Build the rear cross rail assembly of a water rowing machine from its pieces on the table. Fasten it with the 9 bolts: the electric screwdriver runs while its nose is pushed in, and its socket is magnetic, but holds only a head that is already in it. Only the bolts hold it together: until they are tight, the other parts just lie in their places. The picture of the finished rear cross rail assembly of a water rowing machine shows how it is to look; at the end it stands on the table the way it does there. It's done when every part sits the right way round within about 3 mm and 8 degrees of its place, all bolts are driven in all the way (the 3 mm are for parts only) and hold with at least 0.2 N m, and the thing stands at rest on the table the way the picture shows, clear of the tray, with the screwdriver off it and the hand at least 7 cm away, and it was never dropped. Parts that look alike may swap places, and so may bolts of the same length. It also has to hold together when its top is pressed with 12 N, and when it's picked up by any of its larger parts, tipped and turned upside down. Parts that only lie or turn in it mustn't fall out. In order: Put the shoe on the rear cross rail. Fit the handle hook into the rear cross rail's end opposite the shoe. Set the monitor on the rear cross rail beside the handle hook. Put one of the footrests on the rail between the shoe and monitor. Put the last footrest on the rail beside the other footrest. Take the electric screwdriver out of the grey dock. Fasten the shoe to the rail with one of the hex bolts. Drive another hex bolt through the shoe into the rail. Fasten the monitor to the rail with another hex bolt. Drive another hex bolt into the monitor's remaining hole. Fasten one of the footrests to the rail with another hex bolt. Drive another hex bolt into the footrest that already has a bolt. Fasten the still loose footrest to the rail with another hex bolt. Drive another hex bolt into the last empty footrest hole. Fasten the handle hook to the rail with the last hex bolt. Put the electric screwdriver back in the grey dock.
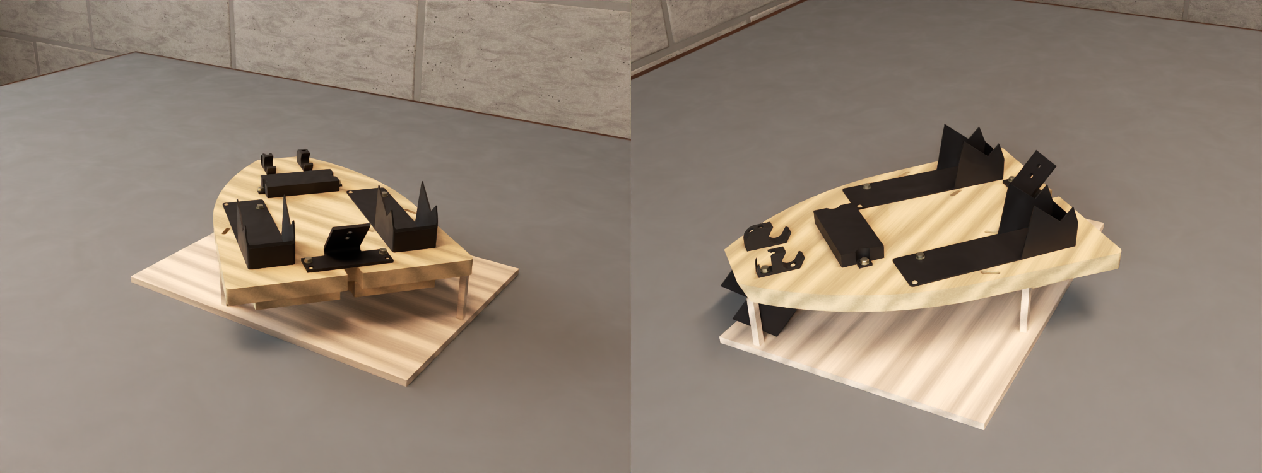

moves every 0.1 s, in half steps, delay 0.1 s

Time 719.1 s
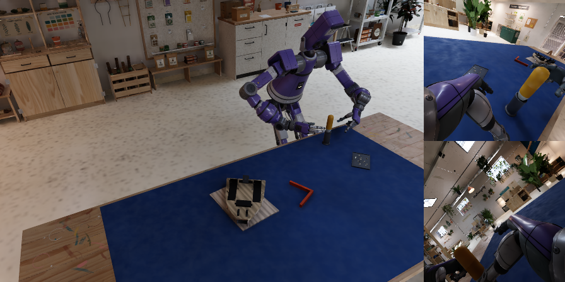C533 R648742643597511519521483404096t515488623i524604625m507607626r490540566e546697681 L694754660428569503490485598064t515506625i515399625m506456574r490460566e742736754

R487504525516496476500
R492502516509498484500
R498502508504498493500
hold
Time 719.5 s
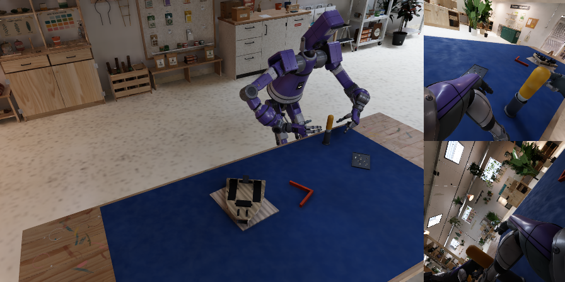C533 R645742649597490522522491403096t515488623i524605625m507607626r490540566e547700681 L693754660427569502489485598064t515506625i515399625m506456574r490460566e742737754

R500500500
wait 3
Ri499501499m499500499r500499506
Rr499503528
Ri498501499m498500500r498531551
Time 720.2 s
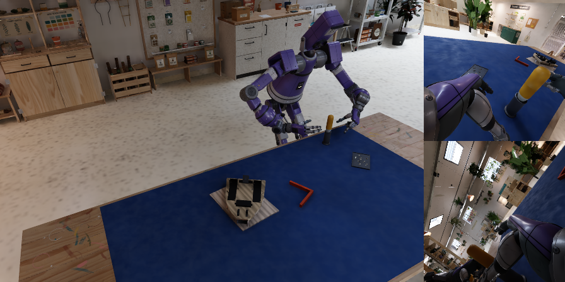C533 R645742649597490523522492403096t515488623i523605625m506607626r490540568e547700681 L693754660428569502489485598064t515506625i515399625m506456574r490460566e742737754

Rm498500500r497559548
Rr499557526
Rr500538504
Rr500517498
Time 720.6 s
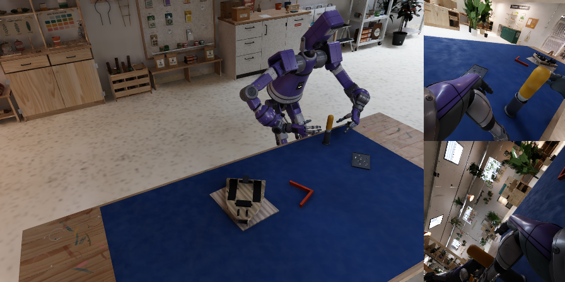C533 R645742649597490523522492403096t515488623i521601626m504607625r487590624e547700681 L693754660428569502489485598064t515506625i515399625m506456574r490460566e742737754

hold
Lt501498500i501505501
Lt507484502i504536497m500501499
Lt513457497i505560473m500502495r500501498
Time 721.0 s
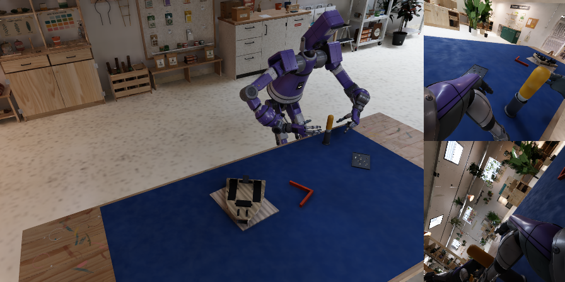C533 R645742649597490523522492403096t515488623i521601626m504606625r488607622e547700681 L693754660428569502489485598063t515506625i515401626m506456574r490460566e742737754

Lt517439483i504550447m499502493r500501496
Lt512447477i502520445r500501495
Lt506473484i500501467m499501495r500501496
Lt502490491i500497487m500502496r500501496
